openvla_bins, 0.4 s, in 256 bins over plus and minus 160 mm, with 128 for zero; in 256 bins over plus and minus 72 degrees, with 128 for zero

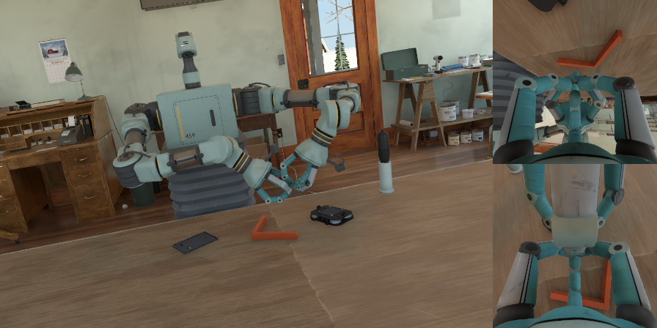R 127 89 1163, 83 56 5, -37 62 -69, 0, tips 0 -8 131, 7 4 131, -7 4 131. L 135 65 1156, -45 84 29, 34 46 -82, 12, tips 0 14 133, 12 -7 132, -12 -7 133. Base. Camera 1247, -15 -96 -24

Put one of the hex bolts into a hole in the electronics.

128 128 128 128 128 128 0 128 128 128 128 128 128 128 128 128 123 137 130 128 128 128 21 128 128 128 128 128 128 128 128 128 128 128 128
